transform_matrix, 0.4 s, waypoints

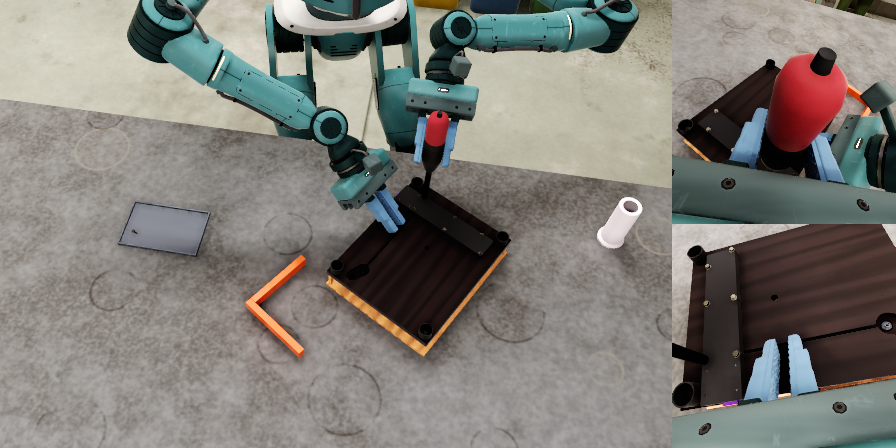R 546 26 826, 52 51 -68, 70 -71 0, 11. L 510 83 955, 82 -25 -51, -29 -96 -1, 34. Base. Camera 1181 -144 1830, -54 6 -84, 10 100 0
right matrix: 0.482 0.703 0.522 0.546 0.480 -0.711 0.514 0.026 0.733 0.003 -0.680 0.826; gripper: 0.011
left matrix: 0.484 -0.292 0.825 0.510 -0.154 -0.956 -0.248 0.083 0.861 -0.007 -0.508 0.955; gripper: 0.034
base: 0.000 0.000 0.000

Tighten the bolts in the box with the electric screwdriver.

right matrix: 0.490 0.702 0.517 0.545 0.486 -0.712 0.506 0.025 0.723 0.004 -0.691 0.819
left matrix: 0.487 -0.292 0.823 0.511 -0.154 -0.956 -0.248 0.084 0.860 -0.006 -0.510 0.948; gripper: 0.010
